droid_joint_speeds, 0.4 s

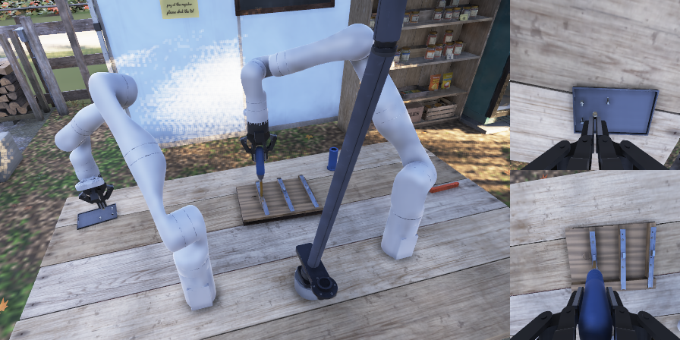R joints 32 35 -24 76 14 73 -65, 422 43 990, -1 -1 -100, -15 -99 1, 32. L joints -22 49 26 82 -28 51 -135, 533 667 824, 9 2 -100, -21 98 0, 2. Camera -545 268 1596, 81 -17 -56, -24 -97 -5

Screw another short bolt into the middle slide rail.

[0.00, 0.00, 0.00, 0.00, 0.00, 0.00, 0.00, 0.74, 0.00, 0.00, 0.00, 0.00, 0.00, 0.00, 0.00, 0.99]
